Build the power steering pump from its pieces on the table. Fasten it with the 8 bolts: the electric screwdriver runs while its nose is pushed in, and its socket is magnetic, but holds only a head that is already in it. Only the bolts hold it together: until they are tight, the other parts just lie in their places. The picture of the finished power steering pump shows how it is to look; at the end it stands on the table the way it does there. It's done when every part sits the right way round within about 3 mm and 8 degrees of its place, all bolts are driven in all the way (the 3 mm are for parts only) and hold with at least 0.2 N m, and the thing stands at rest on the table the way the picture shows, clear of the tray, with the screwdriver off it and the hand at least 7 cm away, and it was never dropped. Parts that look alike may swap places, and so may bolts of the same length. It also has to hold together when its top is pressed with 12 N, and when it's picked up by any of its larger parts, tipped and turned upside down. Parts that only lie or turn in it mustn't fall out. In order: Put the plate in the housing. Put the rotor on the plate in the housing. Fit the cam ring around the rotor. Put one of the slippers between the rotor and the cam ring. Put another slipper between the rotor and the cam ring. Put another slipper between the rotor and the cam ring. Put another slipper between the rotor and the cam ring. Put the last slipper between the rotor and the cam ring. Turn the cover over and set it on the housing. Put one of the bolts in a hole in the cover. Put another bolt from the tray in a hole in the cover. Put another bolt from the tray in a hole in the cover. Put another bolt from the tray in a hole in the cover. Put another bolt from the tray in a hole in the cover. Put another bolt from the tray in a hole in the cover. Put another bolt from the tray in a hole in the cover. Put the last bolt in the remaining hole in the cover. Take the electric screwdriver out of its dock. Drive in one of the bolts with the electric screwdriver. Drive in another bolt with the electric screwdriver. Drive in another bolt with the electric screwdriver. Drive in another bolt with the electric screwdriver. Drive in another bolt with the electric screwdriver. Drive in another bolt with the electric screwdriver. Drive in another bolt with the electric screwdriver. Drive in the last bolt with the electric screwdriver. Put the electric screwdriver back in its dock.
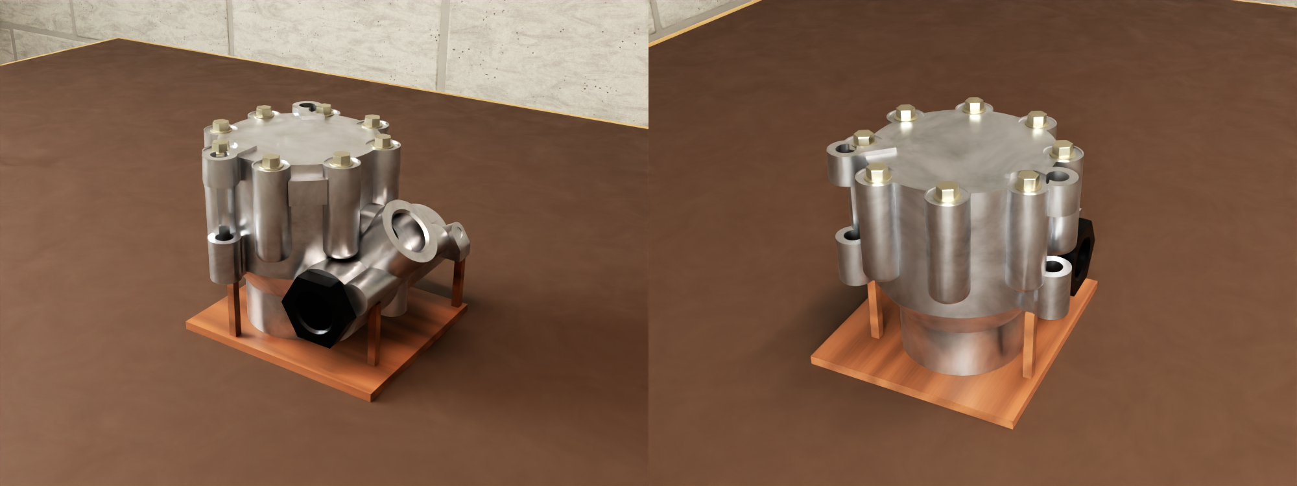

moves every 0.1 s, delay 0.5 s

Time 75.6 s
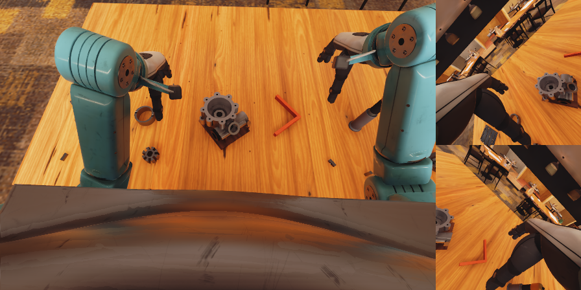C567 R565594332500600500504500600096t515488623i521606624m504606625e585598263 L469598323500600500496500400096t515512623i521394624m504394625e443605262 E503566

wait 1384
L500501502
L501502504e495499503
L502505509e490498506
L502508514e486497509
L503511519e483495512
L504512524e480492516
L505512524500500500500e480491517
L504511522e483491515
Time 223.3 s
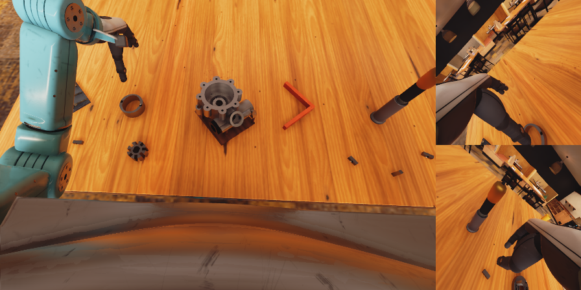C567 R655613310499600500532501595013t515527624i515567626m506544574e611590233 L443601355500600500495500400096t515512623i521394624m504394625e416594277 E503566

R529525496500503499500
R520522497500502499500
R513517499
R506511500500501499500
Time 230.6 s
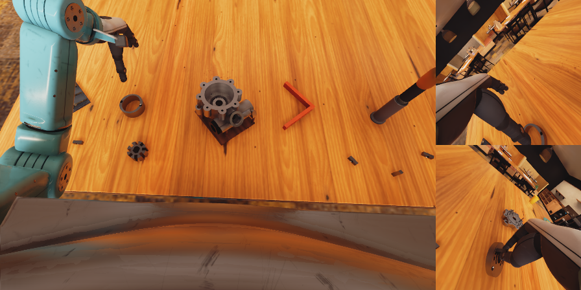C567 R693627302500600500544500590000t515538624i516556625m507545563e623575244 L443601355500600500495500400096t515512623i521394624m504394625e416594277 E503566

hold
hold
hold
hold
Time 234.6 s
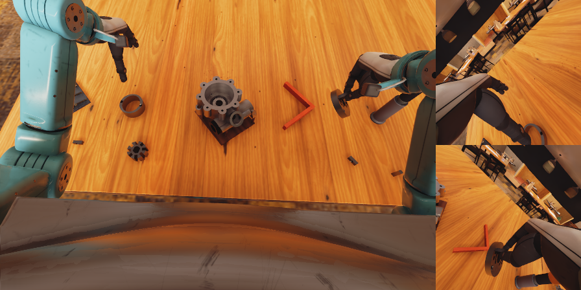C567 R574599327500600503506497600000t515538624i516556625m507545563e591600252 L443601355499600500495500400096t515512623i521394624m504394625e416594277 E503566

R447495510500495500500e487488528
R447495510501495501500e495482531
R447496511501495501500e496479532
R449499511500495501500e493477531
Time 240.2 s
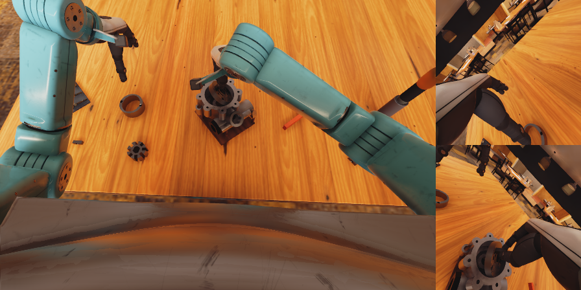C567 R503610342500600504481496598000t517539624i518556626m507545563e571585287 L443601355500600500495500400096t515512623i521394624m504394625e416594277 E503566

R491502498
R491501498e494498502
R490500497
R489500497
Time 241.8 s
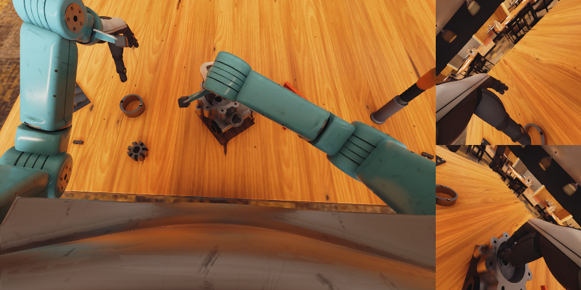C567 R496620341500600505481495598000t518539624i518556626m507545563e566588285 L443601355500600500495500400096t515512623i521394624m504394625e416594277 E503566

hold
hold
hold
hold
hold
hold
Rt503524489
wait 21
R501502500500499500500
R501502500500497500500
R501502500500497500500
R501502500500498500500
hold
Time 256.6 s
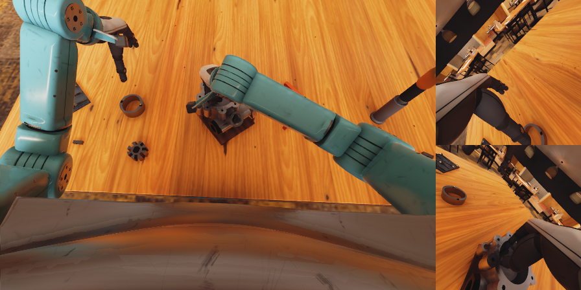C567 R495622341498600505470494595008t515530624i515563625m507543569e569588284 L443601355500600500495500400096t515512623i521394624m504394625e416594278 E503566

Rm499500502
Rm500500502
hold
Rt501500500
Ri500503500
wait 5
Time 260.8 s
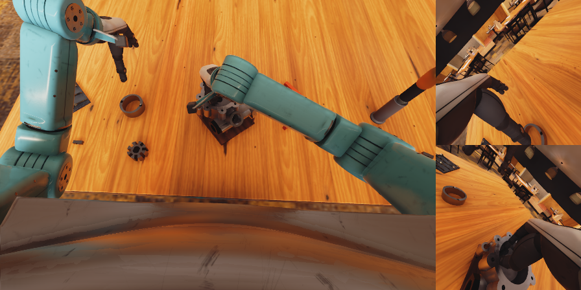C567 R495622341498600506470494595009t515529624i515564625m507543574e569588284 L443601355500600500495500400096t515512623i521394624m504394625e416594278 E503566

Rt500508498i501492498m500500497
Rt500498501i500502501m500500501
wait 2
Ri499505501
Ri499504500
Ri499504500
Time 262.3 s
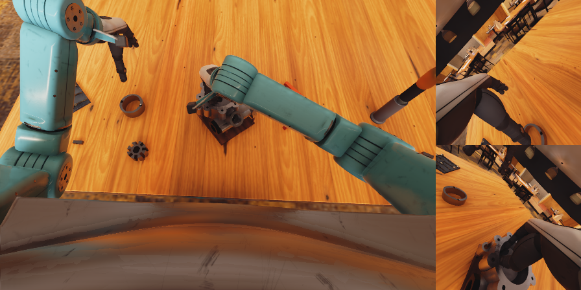C567 R495622341498600506470494595009t515529624i515564625m507543575e569588284 L443601355500600500495500400096t515512623i521394624m504394625e416594278 E503566

hold
hold
hold
hold
hold
hold
Ri499505501
hold
Rt501498501
Ri499504501
hold
hold
Rt501499500
hold
hold
hold
hold
Rt501499500i500503501
hold
hold
hold
Ri500503500
hold
hold
hold
hold
hold
Ri500503500
hold
hold
hold
Ri499503501
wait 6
Rt501500500
hold
Ri500502500
hold
hold
hold
hold
Rt500500499
hold
hold
R499494500t500499501
hold
R499504500t500500501i500501500
R500507500i500499500
hold
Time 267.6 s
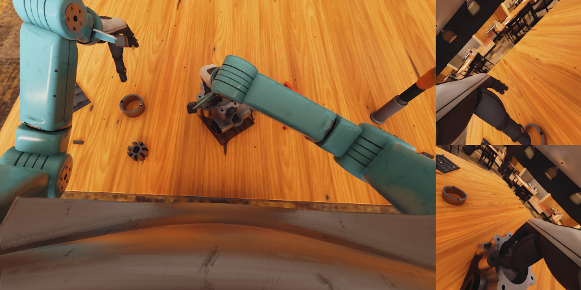C567 R495622341498600506470494595009t515530623i515564625m507543575e569588284 L443601355500600500495500400096t515512623i521394624m504394625e416594278 E503566

hold
hold
hold
hold
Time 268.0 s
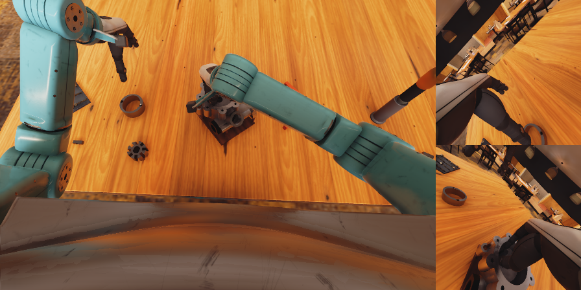C567 R495621341498600506470494595009t515529624i515564625m507543575e569588284 L443601355500600500495500400096t515512623i521394624m504394625e416594278 E503566

hold
hold
hold
hold
hold
hold
hold
Ri500502501
hold
hold
hold
hold
Ri500502500
hold
hold
Ri500502500
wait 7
Ri500503500
Rt500500499
hold
hold
R499494500t500499500i500503501
Re501498503
R500503501t500499501
Rt500500501i500500501
R500504500i500501500
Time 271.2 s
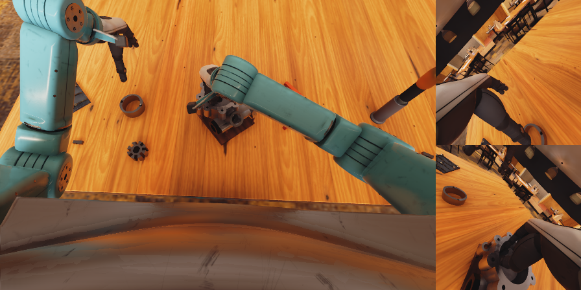C567 R495622341498600506470494595009t515530624i515564625m507543575e569589284 L443601355500600500495500400096t515512623i521394624m504394625e416594278 E503566

hold
Ri500501500
hold
hold
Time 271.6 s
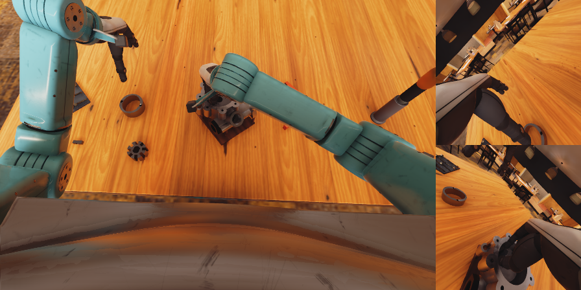C567 R495621341498600506470494595010t515529624i515565625m507543575e569588284 L443601355500600500495500400096t515512623i521394624m504394625e416594278 E503566

hold
hold
hold
R499501500
Ri499501500
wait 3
Rt500505500i500496500
Rt500506500i500495500
Rt500506500i501495500
Rt500506500i501494500
Rt500505500i501495500
Ri500495500
Rt501506498i501494498m500500499
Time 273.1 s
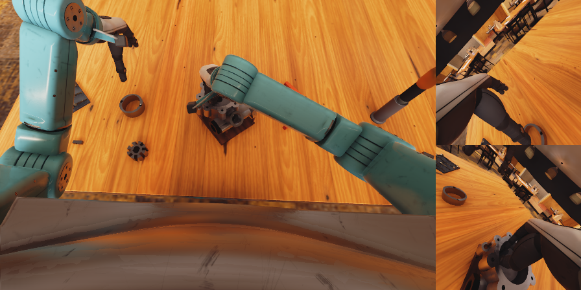C567 R495621341498600506470494595008t515530625i515564625m507543575e569588284 L443601355500600500495500400096t515512623i521394624m504394625e416594278 E503566

Rt501514494i502487494m500500497
Rt502521491i504480491
Rt502521491m500500497
Rm500500497
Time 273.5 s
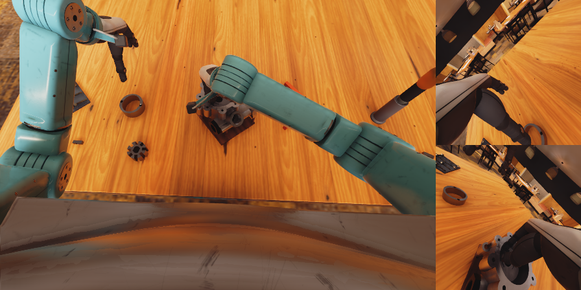C567 R495621341498600505470494595000t515536625i516558626m507543575e569588284 L443601355500600500495500400096t515512623i521394624m504394625e416594278 E503566

Rm500500497
Ri504480491m500500497
R500500500500501500500m500500497
R500500500500502500500m500500497
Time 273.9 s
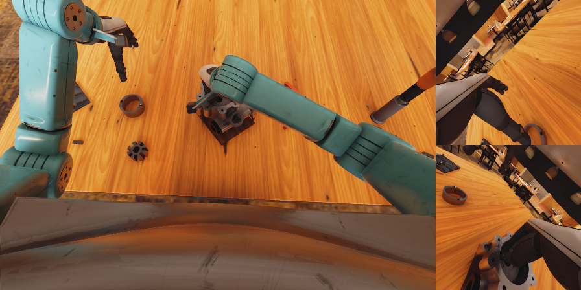C567 R495622341498600505470494595000t515538624i516556625m507543572e569588284 L443601355500600500495500400096t515512623i521394624m504394625e416594277 E503566

R500500500500503500500m500500497
R500499500500504500500m500500497
R500499500500505500500m500500497
R500500500500504500500m500501498
R500500500500503500500
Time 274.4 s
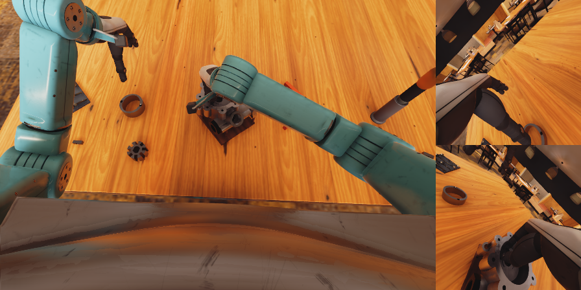C567 R495622341498600506470494595000t515538624i516556625m507544568e569588284 L443601355500600500495500400096t515512623i521394624m504394625e416594278 E503566

Rm500501499
hold
hold
hold
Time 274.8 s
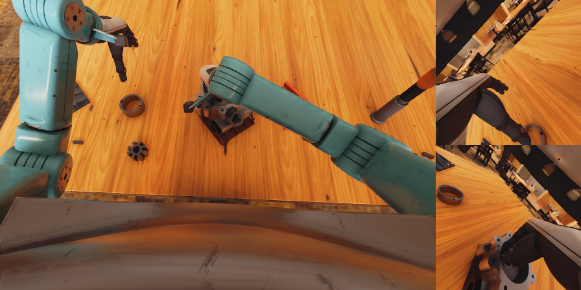C567 R495622341498600506475494597000t515538624i516556625m507544564e568589284 L443601355500600500495500400096t515512623i521394624m504394625e416594278 E503566

hold
hold
hold
hold
Rt504520492
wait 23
Rt504520492
hold
hold
hold
hold
hold
hold
hold
hold
hold
hold
hold
hold
hold
hold
hold
hold
hold
hold
hold
hold
Rt505520492
hold
hold
Rt504520492
hold
hold
hold
hold
hold
hold
hold
hold
hold
hold
hold
hold
hold
hold
hold
hold
hold
Rt505521492i504479491
R500500500500501500500t505522491i504478490
R500500500500502500500
R500500500500503500500t504521491
R501499500500503500500
R500499500500503500500
R500500500500503500500
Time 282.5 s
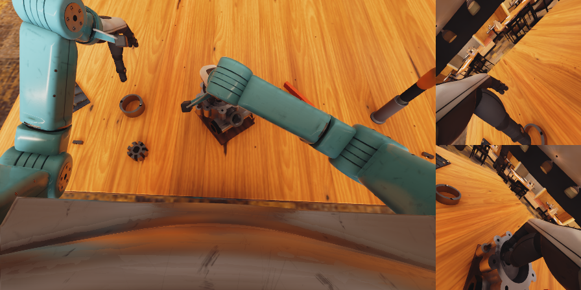C567 R495622341499600506478494597000t515538624i516556625m507545563e567589284 L443601355500600500495500400096t515512623i521394624m504394625e416594277 E503566

R499500500500503500500
hold
hold
hold
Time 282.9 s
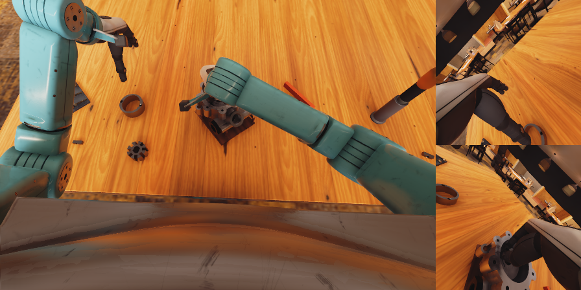C567 R495621341499600506481494598000t516541624i517553624m507545563e566589283 L443601355500600500495500400096t515512623i521394624m504394625e416594278 E503566

hold
hold
hold
hold
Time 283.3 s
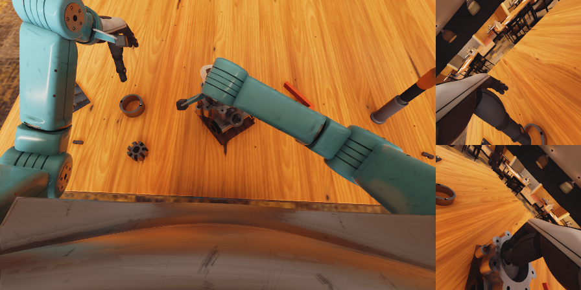C567 R495621341499600506485494599000t516541623i517552624m507545563e565590283 L443601355500600500495500400096t515512623i521394624m504394625e416594278 E503566

hold
hold
hold
hold
hold
hold
hold
hold
hold
hold
hold
hold
hold
hold
hold
hold
hold
hold
hold
hold
hold
hold
hold
hold
hold
hold
hold
hold
hold
hold
hold
hold
hold
hold
hold
Rt503519492
hold
hold
hold
hold
hold
hold
hold
Rt504519492
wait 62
Rt503514494i503485493
Rt501505498i501495498
Rt500499500i499501500
Rt500499500i499502500
Rt500497500i499503500m500500501
Rt500496500i499503500
Rt500494500i498506500m500499503
Rt500494501i499506501m500499505
Ri499505501m499499507
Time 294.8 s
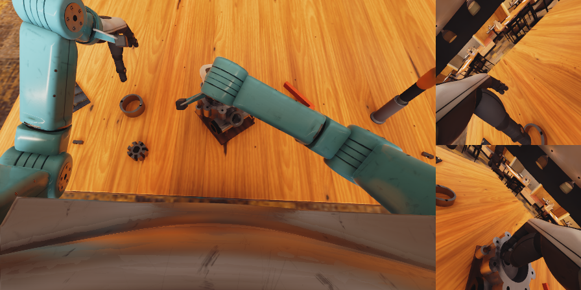C566 R495621341499600506485494599000t515539623i517554625m507545563e565590284 L443601355500600500495500400096t515512623i521394624m504394625e416594278 E503566

Rt500497501m499500504
Rt500497500i500502500m499501504
Rt500497500m500500502
Rm500500502
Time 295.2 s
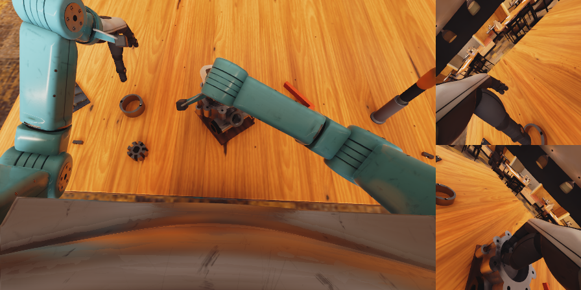C567 R495622341499600506485494599002t515534624i516559625m507544565e565590283 L443601355500600500495500400096t515512623i521394624m504394625e416594278 E503566

Rt501496501m500500502
Rm500500502
hold
Rt501496501
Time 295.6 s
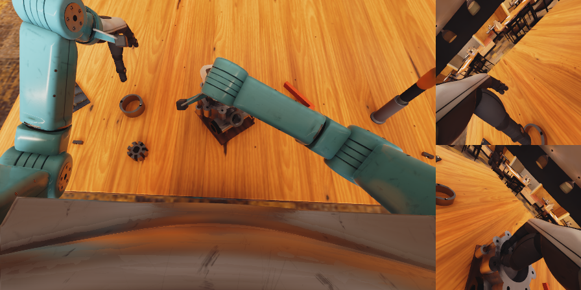C567 R495621341499600506485494599006t515532624i515563625m506544571e565590283 L443601355500600500495500400096t515512623i521394624m504394625e416594278 E503566

Rm500500501
hold
hold
Rt502496501
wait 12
Rt502496500
hold
hold
hold
hold
Rt502495501
hold
hold
hold
hold
Rt502495502
hold
hold
hold
hold
hold
Rt502496500
hold
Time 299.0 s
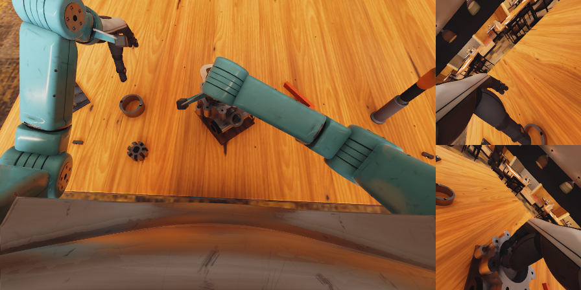C567 R495621341499600506485494599009t515530625i515563625m506544574e565589283 L443601355500600500495500400096t515512623i521394624m504394625e416594277 E503566

hold
hold
hold
hold
hold
hold
hold
hold
hold
Rt501496501
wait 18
Rt501497500
hold
hold
hold
hold
hold
hold
Rt502496501
hold
hold
hold
Rt501495501
hold
hold
hold
hold
hold
hold
hold
hold
hold
hold
hold
hold
hold
hold
Li499500500m500508500
Rt502496501 Li497500500m500530494
Li495500500m501553474
Li495500500m502551453
Lm501530457
Lm501510475
Lm501502492
hold
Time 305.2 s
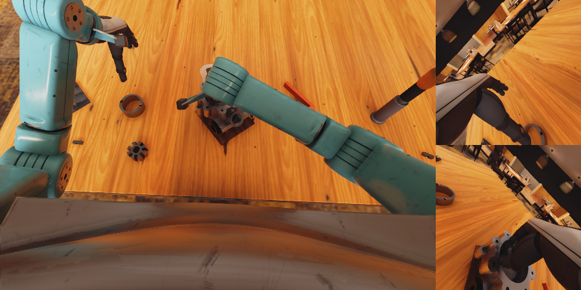C567 R495621341499600506485494599008t515530624i515563625m506544574e565589283 L443601355500600500495500400096t515512623i520394624m504405625e416594277 E503566

Lm500500499
hold
hold
hold
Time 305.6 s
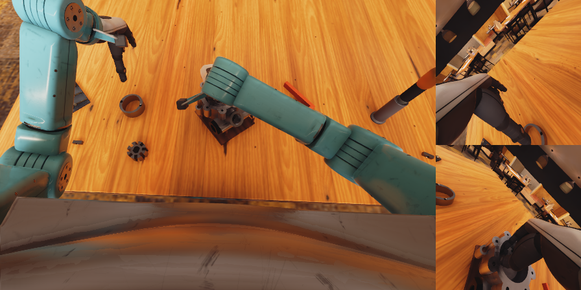C567 R495621341499600506485494599008t515530624i515563625m506544574e565589283 L443601355500600500495500400072t515512623i515395624m506456577e416594277 E503566

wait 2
Lt500498501i500508502
R499498498 L500500499500501500500t500493502i500513502
R499495498 L500501498500503500500t500488501i500514501
R499490499 L499503495500507500500t500488501i500505500
R499486499t501497501e501494506 L499504493500510500500t500490500i500504500
R501479500502499500500 L499505490500513500500i500502500
R504472500503498500500t500500501 L500506489500516500500t500503499
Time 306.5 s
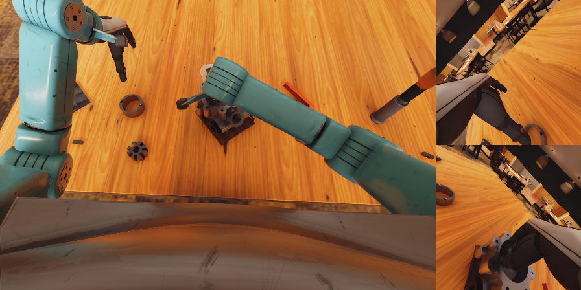C567 R495621341499600506485494599008t515530624i515563625m506544574e565589283 L443601355500600500495500400069t515511623i515399625m506456575e416594277 E503566

R509467501505496501500t499503499 L500507488500518500500t500496500i500511500m500500498
R513464502507495502500 L500506487500519500500t501486500i501519499m500500497
R520464503510493502500 L499506487500519500500t501482500i501519499m500500497
R526465504512491503500 L499506487500519500500t500503499i500490500m500500501
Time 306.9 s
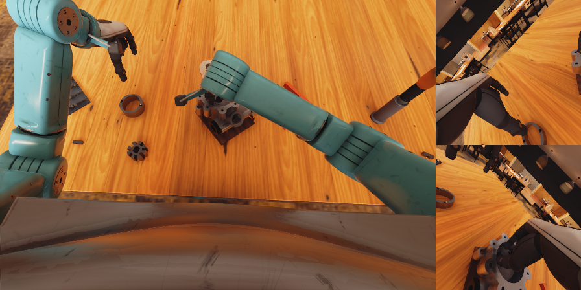C567 R495617341499600506484494599011t516527625i515563625m506544574e565588285 L442602353499600500484500401049t515497626i515409626m506456575e414594276 E503566

R532469506512490503500e545490494 L499507487499519500500
R537473507512490504500 L499506487499519499500
R541477508512490505500 L499506487500519499500m500500501
R543481508512490505500 L499506486500519500500
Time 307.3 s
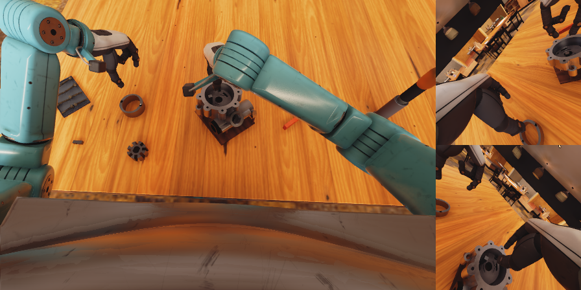C567 R499603341496599515479485597009t515530625i515563625m506544574e570585287 L442605347499600500459500409034t516489625i516424625m506456572e409595271 E503566

R543483509512491505500 L499505486500519500500
R542483509511491505500 L499506487499519500500
R536486507509492505500e540479474 L499506487499518500500
R529488506508494505500 L500505487500518500500
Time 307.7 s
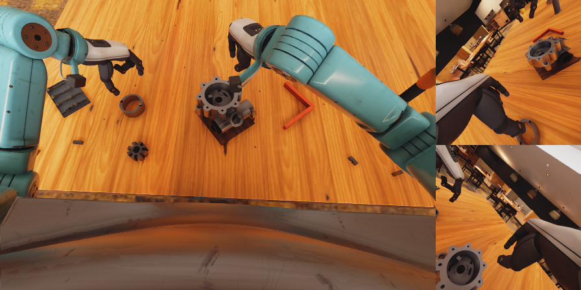C567 R513590344488594531466467588009t515530624i515563625m506544574e587582284 L442608342499600500435500424046t515495624i515411626m506456574e404594268 E503566

R520491505506496504500 L500506487500519500500
R513493503504497502500 L499506487500519500500
R507496502502498501500 L499505487499519500500
L499506486499519500500
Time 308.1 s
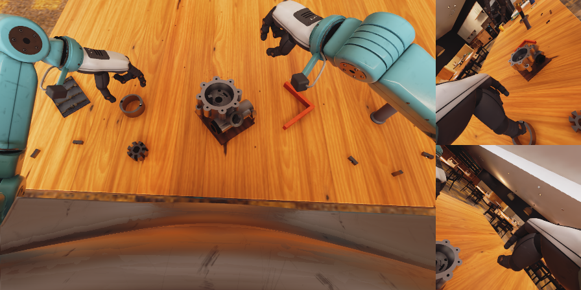C567 R530582348477587544458450576009t515530624i515563625m506544574e608576273 L442610336499600501417500445047t515496624i515411626m506456574e400592265 E503566

L499506487500519500500
L499507487500519500500
L499507487500519500500
L499507487499519500500
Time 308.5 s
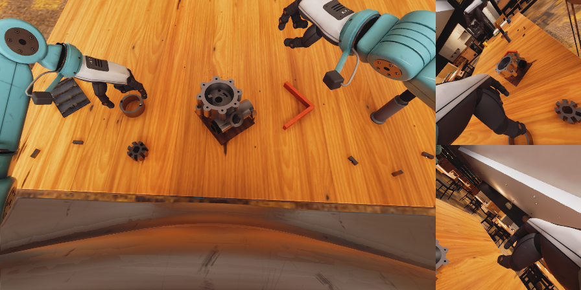C567 R538578350470582549456443569009t515530624i515563625m506544574e618570266 L441612331499600501405500470047t515496624i515411626m506456574e397591264 E503566

L499507488499519500500
L500508488500519500500
L500508488500519500500e493492504
L499508488500519500500e489487505
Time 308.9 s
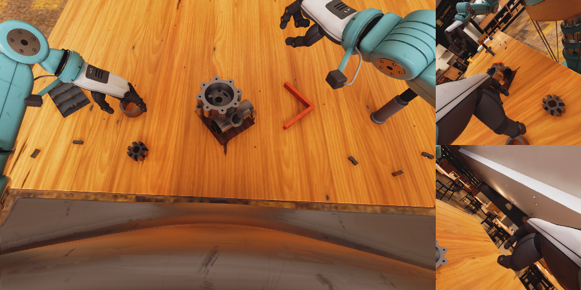C567 R538578350470582549456442569009t515530624i515563625m506544574e618569265 L441615325499600501400499497047t515496624i515411626m506456574e395589265 E503566

L498509489500518500500e490487506
L499509490500518500500
L500510490500519500500e498494507
L500510490499519500500e497492508
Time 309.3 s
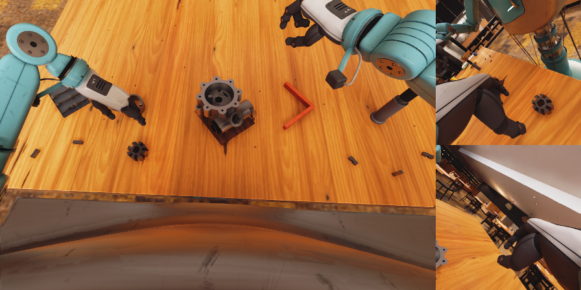C567 R538578350470582549456443569009t515530624i515563625m506544574e618569265 L441618320500600501403499525048t515496624i515411626m506456574e395588266 E503566

L500511490500519500500e497491509
L500511491500519500500e499492509
L500512493500519500500
L500512494500518500500e503497509
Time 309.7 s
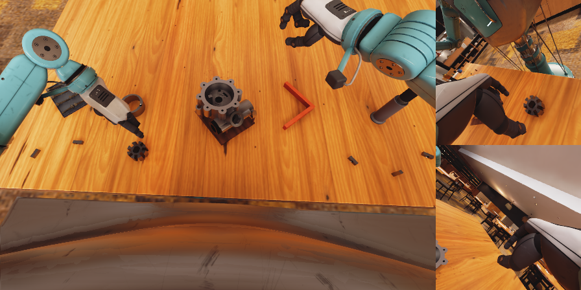C567 R538578350470582549456443569009t515530624i515563625m506544574e618569265 L441622315500600501414499550048t515496624i515411626m506456574e391584268 E503566

L500514494500516500500e502496509
L500514495500514500500
L500513496500511500500
L500512497500508500500
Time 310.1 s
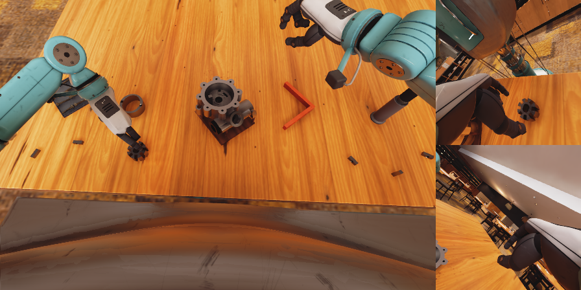C567 R538578350470582549456442569009t515530624i515563625m506544574e618569265 L441627311500600501431499572048t515496624i515411626m506456574e390581271 E503566

L500509499
L499507500
hold
hold
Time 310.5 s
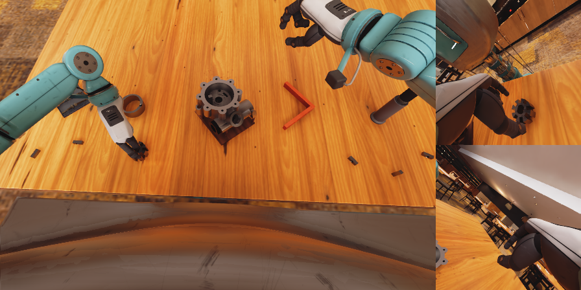C567 R538578350470582549456443569009t515530624i515563625m506544574e618569265 L441633309500600501449499586048t515496624i515411626m506456574e392579275 E503566

hold
L500500500500501500500
hold
hold
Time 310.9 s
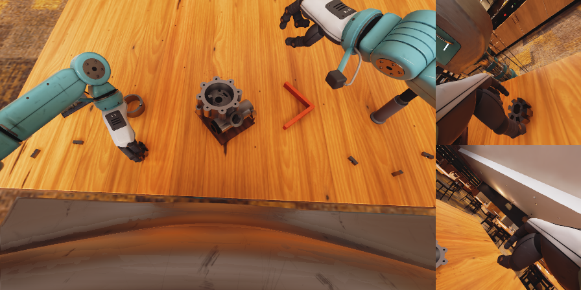C567 R538578350470582549456443569009t515530624i515563625m506544574e618569265 L440636309500600501454499589048t515496624i515411626m506456574e393581275 E503566

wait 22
L500501500
L500502500
L500505500
L500508500
L500510500
L500510500500499500500
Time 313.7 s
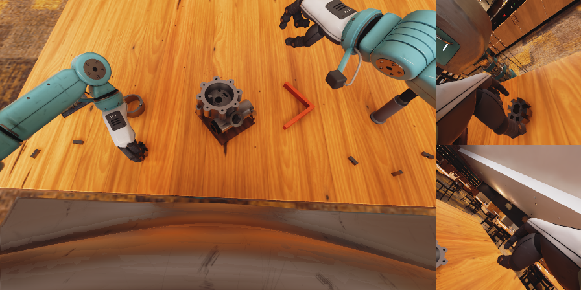C567 R538578350470582549456443569009t515530624i515563625m506544574e618569265 L440636309500600501454499589048t515496624i515411626m506456574e393581275 E503566

L501508500
L500506500
L500504501
hold
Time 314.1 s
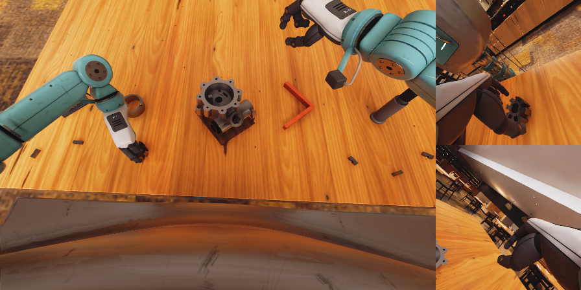C567 R538578350470582549456443569009t515530624i515563625m506544574e618569265 L440638309500600501454499589048t515496624i515411626m506456574e394581275 E503566

hold
Lt500497500i500502500
Lt500494500i500504500
Li500505500
